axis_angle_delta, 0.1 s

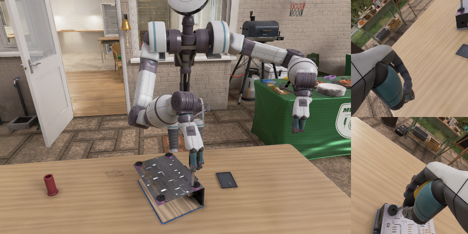R 742 -93 228, -5 2 -100, 100 0 -5, 23, tips 20 34 153, 34 76 154, 8 80 153. L 596 423 254, 0 0 -100, -91 42 0, 0, tips 25 -51 133, 28 -66 135, 9 -55 87. Base. Camera 1485 -258 782, -90 11 -42, 13 99 -1

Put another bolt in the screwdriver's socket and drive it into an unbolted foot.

right position: 0.0 0.0 -0.5; rotation: -0.36 0.92 -0.12 0.4; gripper: 0.9; thumb: 0.3 3.1 -1.1; index: -0.2 -1.3 -0.5; middle: 0.0 -1.7 -0.7
left position: 0.1 0.0 0.0; thumb: 0.0 -0.1 -0.1; index: 0.0 0.1 -0.1; middle: 0.0 0.0 0.0
base: 0.0 0.0 0.0
